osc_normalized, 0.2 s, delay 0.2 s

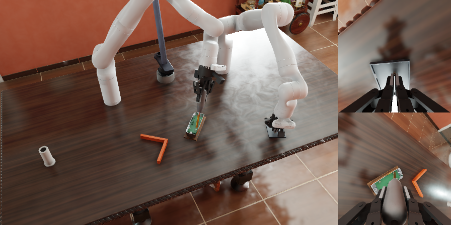R 400 36 167, 37 -33 -87, 30 -84 45, 35. L 594 327 30, -23 13 -97, -50 -87 0, 2. Camera 1359 -447 1132, -68 23 -70, 36 93 -4

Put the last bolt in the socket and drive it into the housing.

[0.001, 0.000, 0.023, 0.000, 0.000, 0.000, 0.40, 0.000, 0.000, 0.025, 0.000, 0.000, 0.000, 1.00]
